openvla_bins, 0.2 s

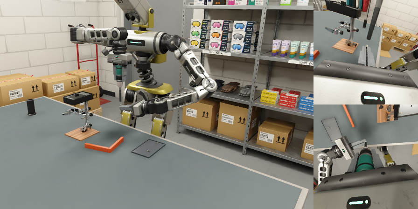R -178 -127 1299, -3 95 32, -88 -18 44, 34. L -171 16 1345, -91 2 42, 40 -29 87, 2. Base. Camera 595, 2 -94 -33

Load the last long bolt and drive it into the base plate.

128 134 131 128 128 128 0 128 128 128 128 128 128 1 128 128 128
